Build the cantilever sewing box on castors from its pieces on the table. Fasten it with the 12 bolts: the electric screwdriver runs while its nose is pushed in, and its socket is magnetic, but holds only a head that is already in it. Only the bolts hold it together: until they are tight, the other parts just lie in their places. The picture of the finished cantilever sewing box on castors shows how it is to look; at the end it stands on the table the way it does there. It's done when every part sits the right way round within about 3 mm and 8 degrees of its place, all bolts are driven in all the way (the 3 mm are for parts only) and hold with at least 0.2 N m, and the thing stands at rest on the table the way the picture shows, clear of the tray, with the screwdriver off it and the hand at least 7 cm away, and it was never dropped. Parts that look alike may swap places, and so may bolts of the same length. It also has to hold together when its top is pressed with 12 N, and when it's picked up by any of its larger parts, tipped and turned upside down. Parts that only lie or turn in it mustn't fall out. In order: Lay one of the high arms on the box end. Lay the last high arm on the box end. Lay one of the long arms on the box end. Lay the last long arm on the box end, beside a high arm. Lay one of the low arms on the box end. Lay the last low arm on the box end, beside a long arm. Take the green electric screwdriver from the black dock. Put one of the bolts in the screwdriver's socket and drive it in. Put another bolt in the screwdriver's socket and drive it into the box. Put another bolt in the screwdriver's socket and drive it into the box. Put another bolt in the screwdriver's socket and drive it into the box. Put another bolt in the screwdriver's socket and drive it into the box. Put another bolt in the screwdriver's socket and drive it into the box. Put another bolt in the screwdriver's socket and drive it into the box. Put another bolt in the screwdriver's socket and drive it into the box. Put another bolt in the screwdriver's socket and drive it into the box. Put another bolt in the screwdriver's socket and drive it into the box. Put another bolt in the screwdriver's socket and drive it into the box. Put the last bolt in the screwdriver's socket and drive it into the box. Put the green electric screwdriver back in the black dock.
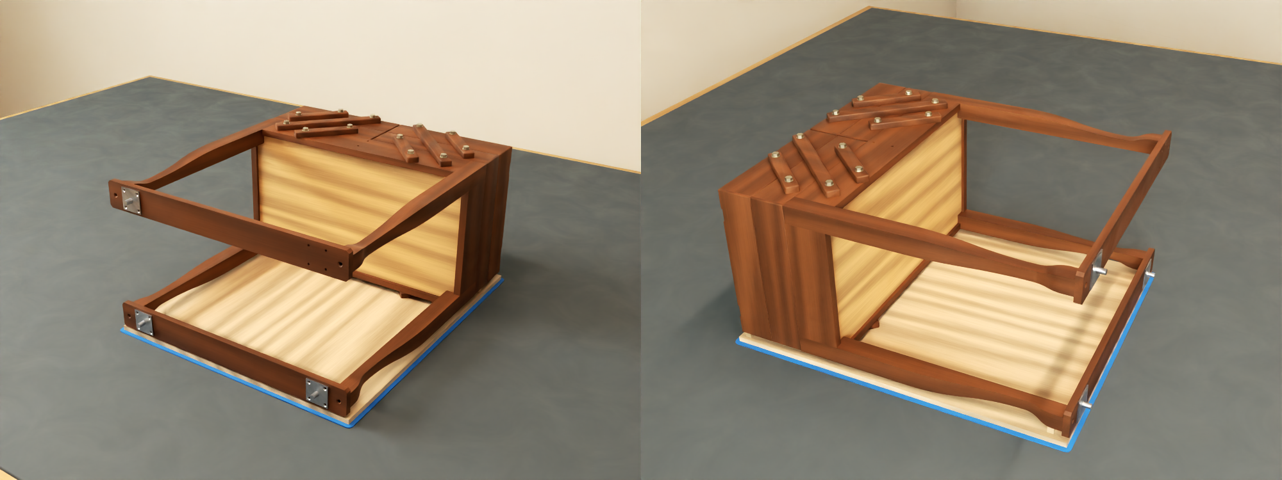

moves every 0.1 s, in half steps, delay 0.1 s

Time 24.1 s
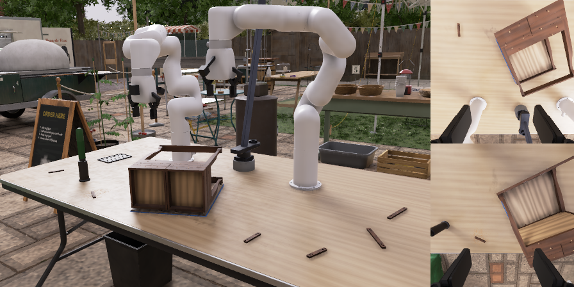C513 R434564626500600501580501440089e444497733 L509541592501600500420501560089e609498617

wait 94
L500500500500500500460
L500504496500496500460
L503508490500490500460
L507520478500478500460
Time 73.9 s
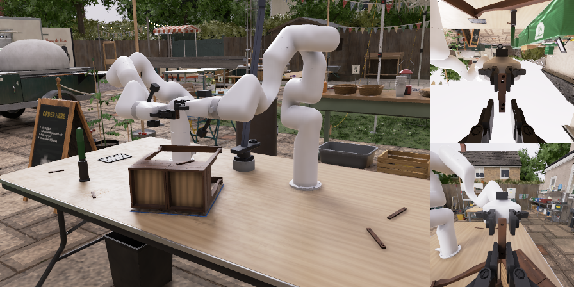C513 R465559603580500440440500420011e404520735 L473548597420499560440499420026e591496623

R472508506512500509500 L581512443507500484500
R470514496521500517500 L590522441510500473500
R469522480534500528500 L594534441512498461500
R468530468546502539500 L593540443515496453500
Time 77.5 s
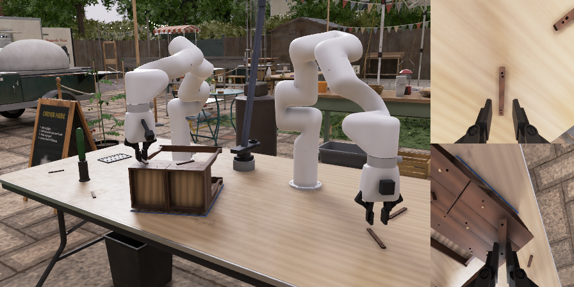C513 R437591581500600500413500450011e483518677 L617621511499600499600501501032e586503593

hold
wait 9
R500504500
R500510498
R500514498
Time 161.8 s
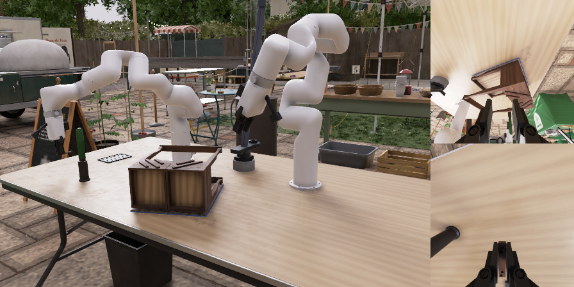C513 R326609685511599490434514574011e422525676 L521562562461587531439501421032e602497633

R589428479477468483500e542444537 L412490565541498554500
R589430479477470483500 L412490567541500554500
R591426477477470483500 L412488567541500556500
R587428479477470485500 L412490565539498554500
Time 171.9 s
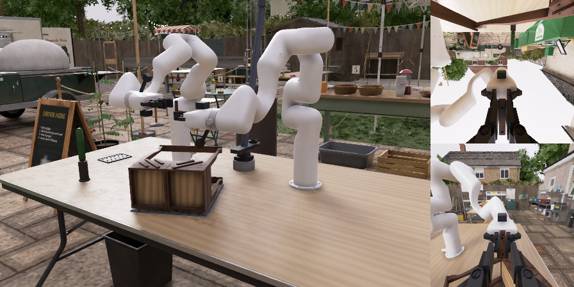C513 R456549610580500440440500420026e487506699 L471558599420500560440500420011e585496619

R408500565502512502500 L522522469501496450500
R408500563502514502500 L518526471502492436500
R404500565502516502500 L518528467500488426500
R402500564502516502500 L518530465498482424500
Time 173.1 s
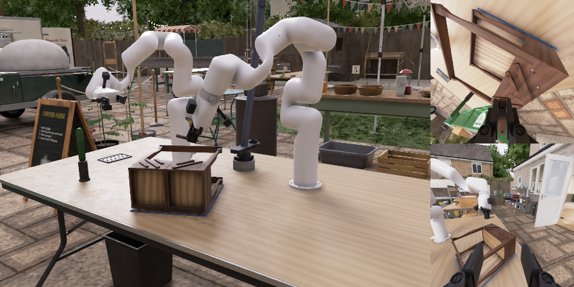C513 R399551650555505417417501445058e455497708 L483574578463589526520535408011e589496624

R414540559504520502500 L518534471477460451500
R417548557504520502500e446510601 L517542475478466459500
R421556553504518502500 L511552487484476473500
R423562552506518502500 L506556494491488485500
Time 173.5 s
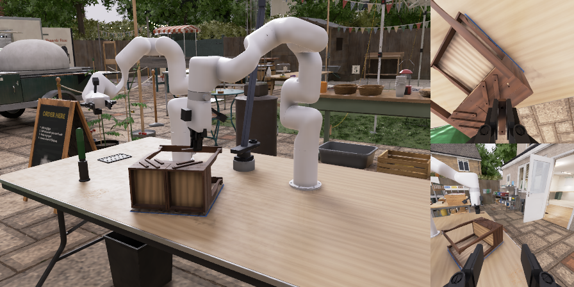C513 R381559662544507410410501456058e442497729 L486581572492600505553509416011e581496621

R427566548506518502500e452530569 L504546498496496494500
R429568548504518502500 L502532500
R433566546504518502500
R438564538504518502500e464532540
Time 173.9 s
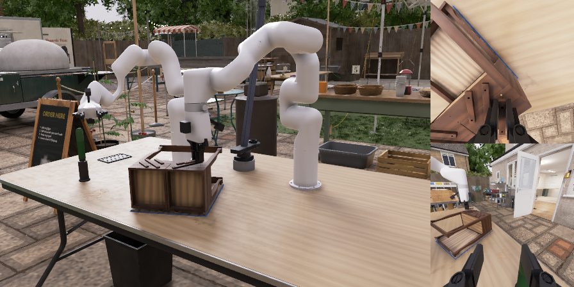C513 R366572673533509406406500467058e431504746 L487590570499600500558501419011e577497618

R461554510504512502500 L500500500
R479544487504508500500
R493528476502504500500
R501516476
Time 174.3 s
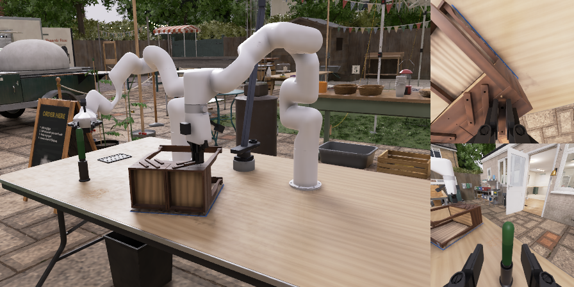C513 R357583677524511404403500475058e424510753 L487591571499600500558501419011e577497618

R505508486
hold
hold
hold
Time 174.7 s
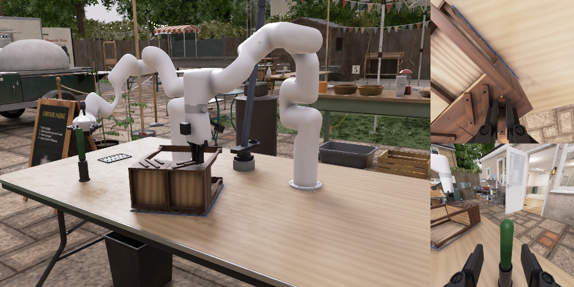C513 R357586674524512403403500476058e423511753 L487591571499600500558501419011e577497618

hold
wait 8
L500504500
L500510500500498500500
L500514498
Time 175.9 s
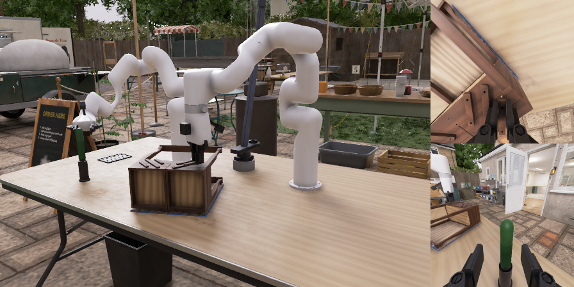C513 R357586674523512403403500477058e423511753 L487591571499600500558501419011e577497618

L498512498500498500500
L498506498
L502504500
hold
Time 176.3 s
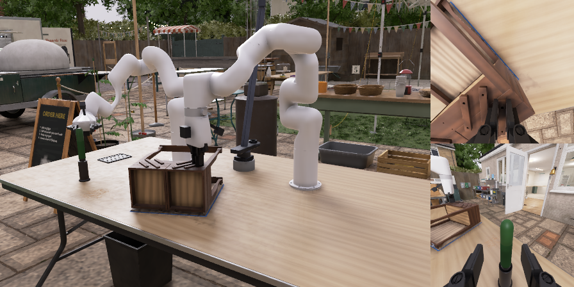C513 R357586674523512403403500477058e423511753 L487594570499600501560501420011e576497617

L502502502
hold
L500504502
hold
L500504500
L500506500
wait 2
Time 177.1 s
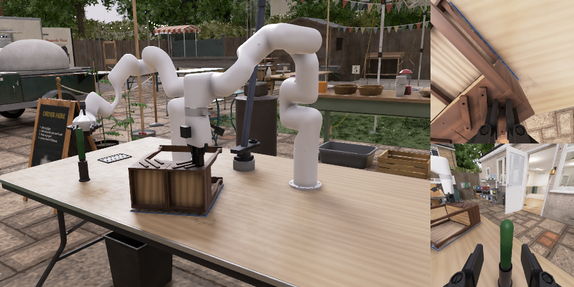C513 R357586674523512403403500477058e423511753 L487594570499600500560501420011e576497618

hold
hold
hold
hold
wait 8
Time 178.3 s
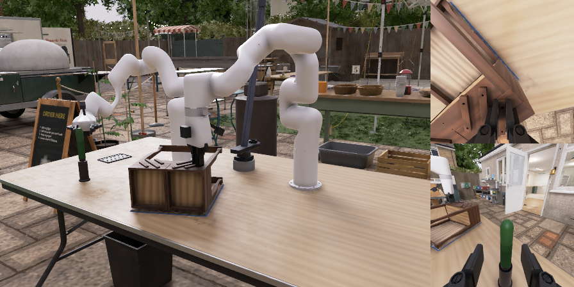C513 R357586674523512403403500477058e423511753 L487594570499600500560501420011e576497618

hold
hold
hold
hold
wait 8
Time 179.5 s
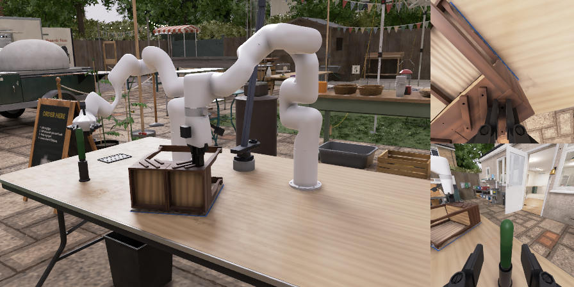C513 R357586674523512403403500477058e423511753 L487594570499600500560501420011e576497618

hold
hold
hold
hold
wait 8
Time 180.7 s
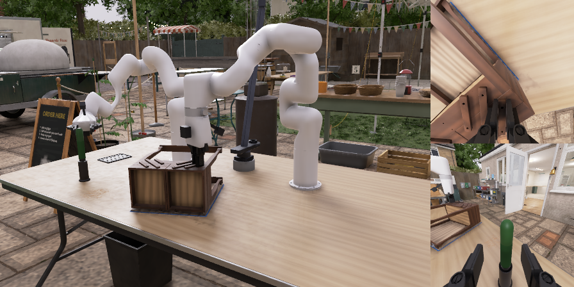C513 R357586674523512403403500477058e423511753 L487594570499600500560501420011e576497618

hold
hold
hold
hold
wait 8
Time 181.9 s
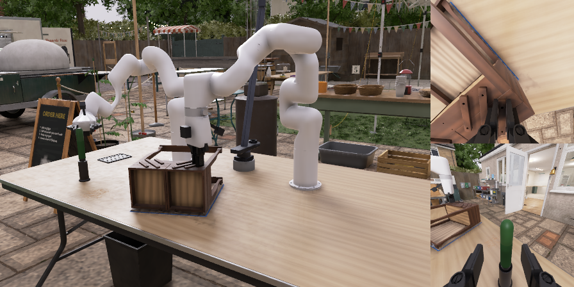C513 R357586674523512403403500477058e423511753 L487594570499600500560501420011e576497618

hold
hold
hold
hold
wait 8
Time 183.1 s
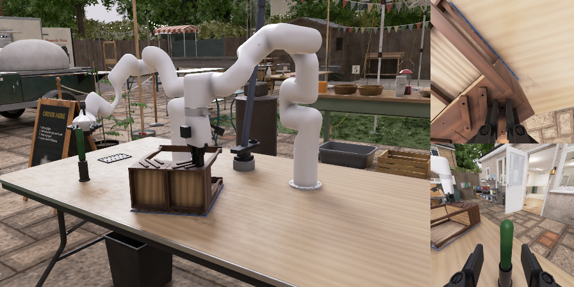C513 R357586674523512403403500477058e423511753 L487594570499600500560501420011e576497618

hold
hold
hold
hold
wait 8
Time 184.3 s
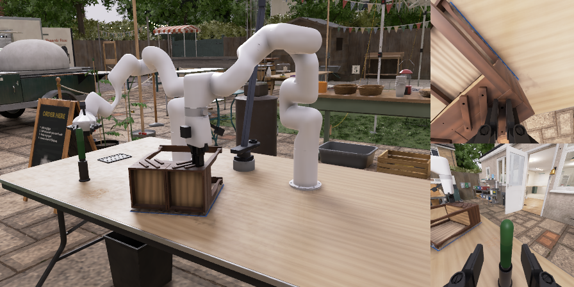C513 R357586674523512403403500477058e423511753 L487594570499600500560501420011e576497618

hold
R498500496
R497502486
R498504474
R498506460
R501508450e485502485
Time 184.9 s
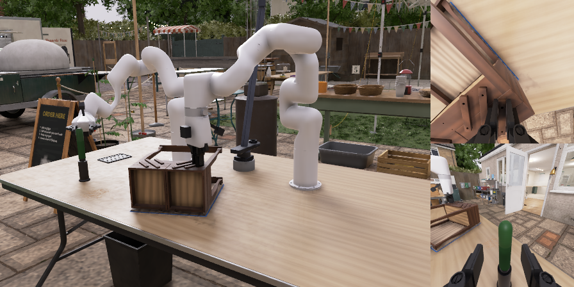C513 R356587671523512403403500477058e422511753 L487594570499600500560501420011e576497618

R507508448
R509506456
R506504468
R505502478
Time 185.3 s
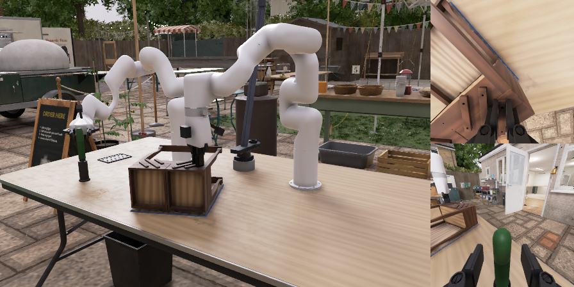C513 R357588661523512403403500476058e419512750 L487594570499600500559501420011e576497618

R503502490
hold
hold
R500500502500500500460 L500506500500500500514
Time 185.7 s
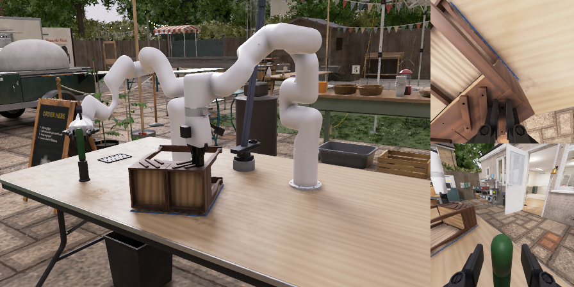C513 R358588658523512403403500476058e419512750 L487594570499600500559501420011e576497618

R500500502500500500460 L500506500500500500508
R500500500500500500460
hold
R500500500500500500460
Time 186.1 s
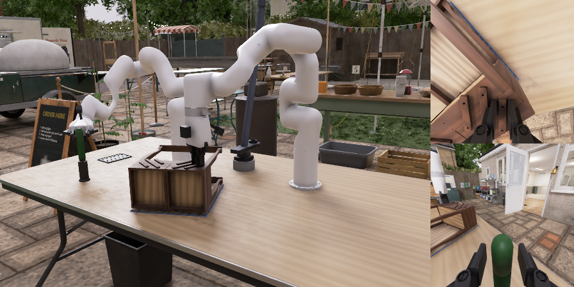C513 R358588658523512403403500476045e419512750 L487594570499600500559501420019e576497618

R500500500500500500460
hold
hold
hold
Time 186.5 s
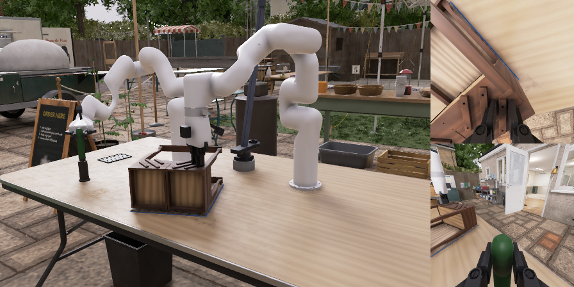C513 R358588658524512404403500476029e419512750 L487594570499600500559501420019e576497618

hold
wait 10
R498496500 L502500500
R498484500 L502488500
R498464500 L498466502502496502539
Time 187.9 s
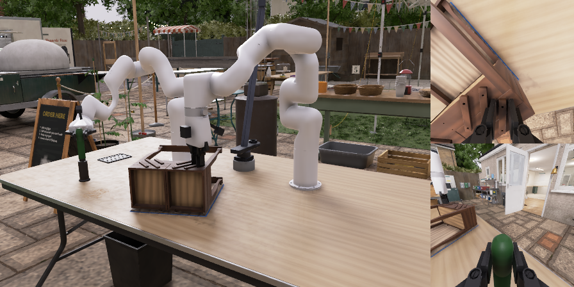C513 R358588658523512403403500476029e419512750 L487593571499600501559501420019e576497618

R500438500e536468474 L488436505504490504500
R500424500 L475422515508476508500
R500416500 L458424530517456513500
R500416500 L439428543527440518500
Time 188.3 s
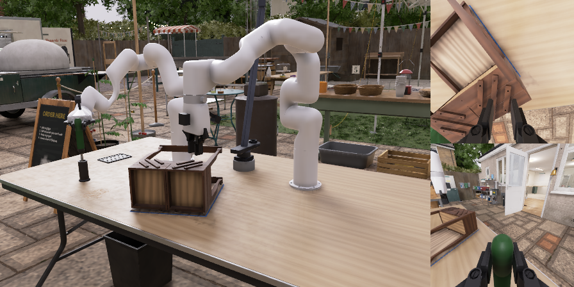C513 R357576658523512404403500477029e425507745 L484581573494600504569507428032e579497619

R506414494e547470457 L429428550533428518500
R521418487500494500500 L421426555539422516500
R541428476500488500500 L421426555545422515500
R562440464498482500500 L423430554549424511500
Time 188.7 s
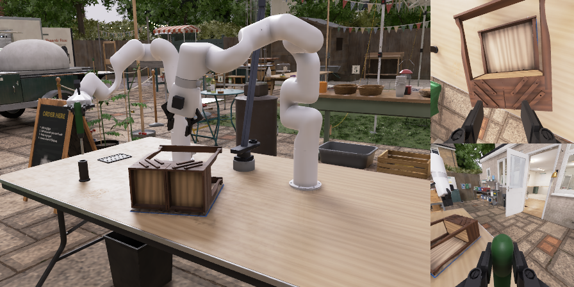C513 R360559657525513404403501475029e435500737 L469566583476595520593529475058e578497619

R579452451498478500500 L423428554554428507500
R587460447498476500500 L421426557558430503500
R593462445498474500500e547496421 L421428553560432502500
R589462447498474500500 L425432550558438499500
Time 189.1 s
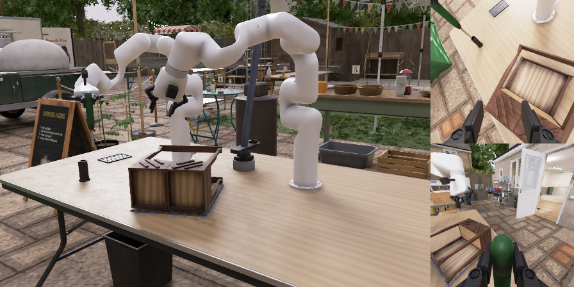C513 R377549646539513409408500460029e446497720 L453551594457582537588529537058e576497618

R591460447498474500500 L431438548558448497500
R591462443498472498500 L439456543548458497500
R589462447498474498500 L446486541536472496500
R589460447498474500500 L454510539520484497500
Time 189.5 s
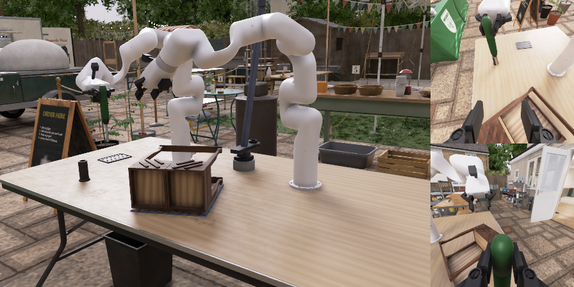C513 R395541635556512418417501444029e456498706 L440540604444568548569506572058e572498617

R593460445500474500500 L466522526
R587464451500476500500e537506488 L481514515502498502500
R575468456498480500500 L492508504
R558472463498484500500
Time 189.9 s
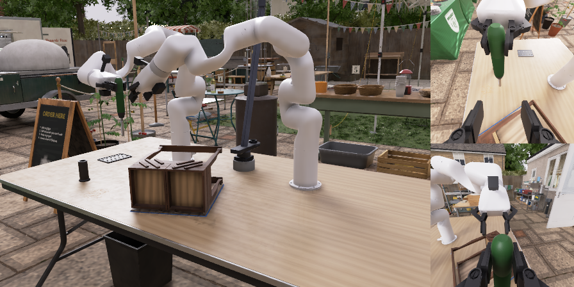C513 R412535625568513428427501432029e465500700 L434543609443565550566501575058e568500616

R544482474500488500500
R521488489500494500500 L502500500
R508494496
hold
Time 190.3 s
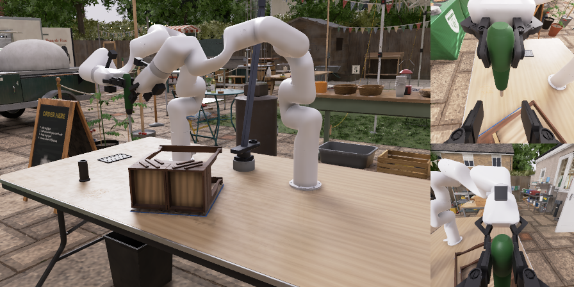C513 R421530620574512434433500425029e469500699 L434543609442565550566501575058e568500616

hold
hold
hold
R500500500
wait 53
L494502504
L485506511
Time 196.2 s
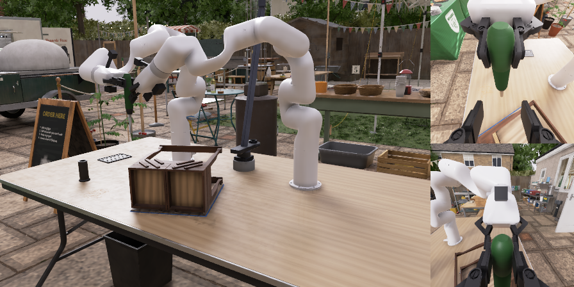C513 R421530619574512434433500425029e469500699 L434543609442565550566501575058e568500616

L473512524
L462518534
L458522536
L460518532
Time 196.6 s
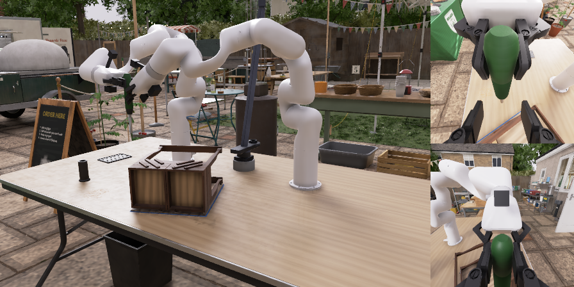C513 R421530619574512434433500425029e469500699 L429545613442565550566501575058e564501615

L469510524
L481508519
L489506509
hold
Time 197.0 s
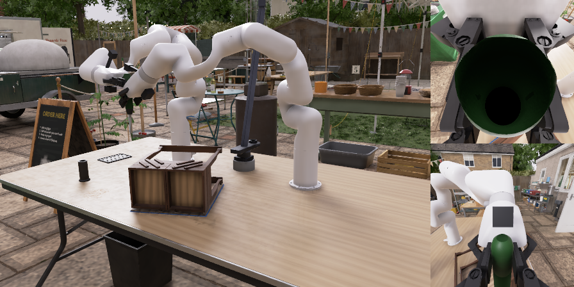C513 R421530619574512434433500425029e469500699 L422549619443565550566501575058e559503615

hold
L500500498500500500460
L500500500500500500460
L500500500500500500460
L500500500
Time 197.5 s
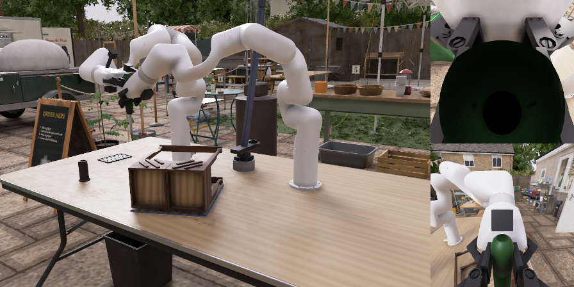C513 R421530620574512434433500425029e469500699 L422549619442565550566501575058e559503615

L500500500500500500460
L500498498500500500460
L500500500500500500466
hold
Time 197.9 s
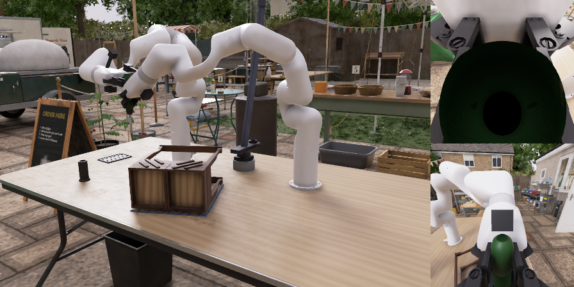C513 R421530619574512434433501425029e469500699 L422549619442565550566501575030e559503615

L500500500
hold
hold
hold
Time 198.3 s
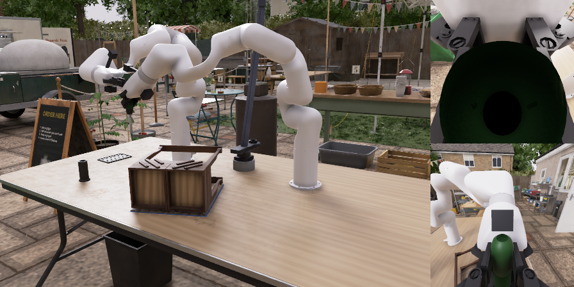C513 R421530619574512434433500425029e469500699 L422549619442565550566501575029e559503615

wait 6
R500500500500500500515
hold
hold
hold
hold
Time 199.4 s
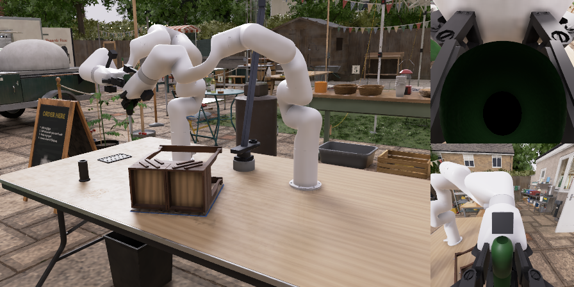C513 R421530619574512434433500425044e469500699 L422549619443565550566501575029e559503615

hold
R498500502
R489500509
R479500519
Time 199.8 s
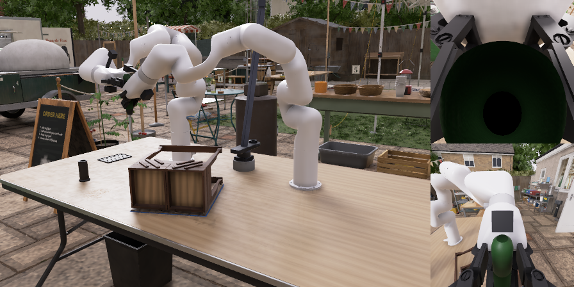C513 R421530620574512434433500425045e469500699 L422549619443565550566501575029e559503615

R464500532
R456500539
R447500545
R456500541500500500467
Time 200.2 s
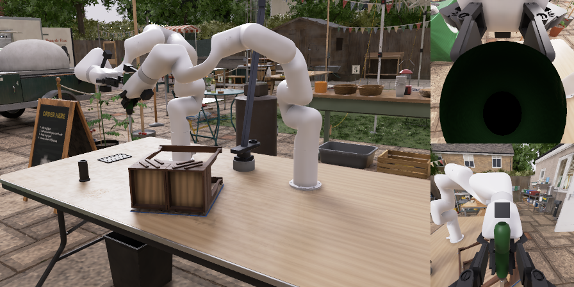C513 R413530627574512434433500426045e463499702 L422549619442565550566501575029e559503615

R468498530
R481500519
hold
R498500502
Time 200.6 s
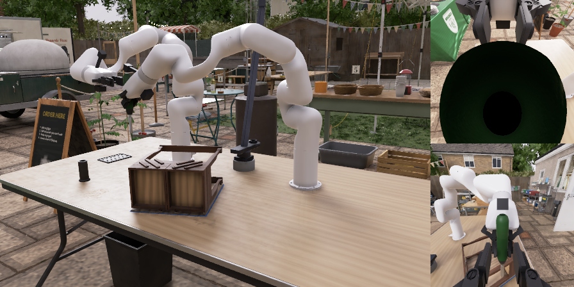C513 R407531632574512434433500426030e456497707 L422549619442565550566501575029e559503615

hold
hold
hold
R500500500
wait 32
R500500502
R496506508502498502500
